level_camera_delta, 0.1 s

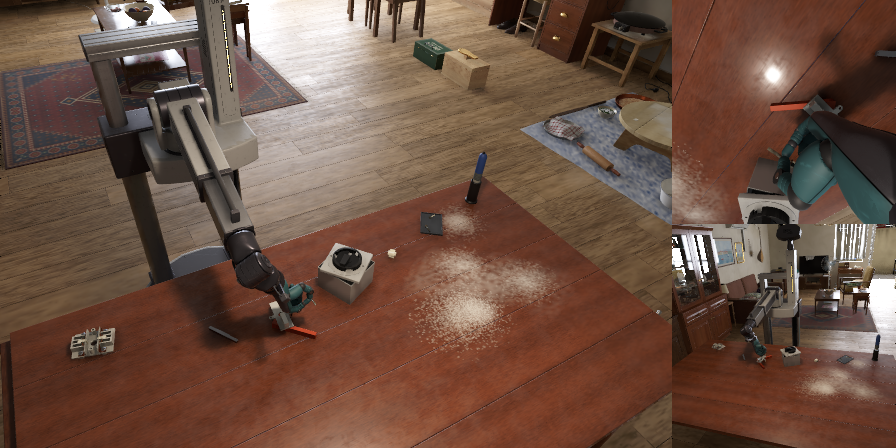R -29 1043 883, 84 32 44, -31 95 -9, 0, tips 18 41 104, 20 54 103, 7 33 75, -8 29 68, -18 31 61. Base. Camera 1919, 2 66 75, 100 -3 0

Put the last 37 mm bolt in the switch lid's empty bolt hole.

R489502496508507499500t500502499i501497498m500500500r500500499l501500501 B500500500
